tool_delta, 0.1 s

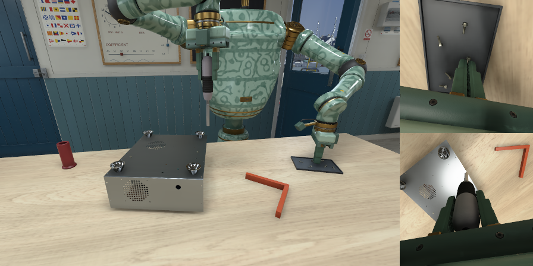R 22 35 562, 0 100 -1, 92 -1 -40, 31. L 438 348 626, 0 100 0, 33 0 94, 2. Base. Camera 364, 0 35 94, 100 1 0

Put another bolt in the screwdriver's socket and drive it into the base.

R508511505495502497469 L504498486501503499498 B500500500
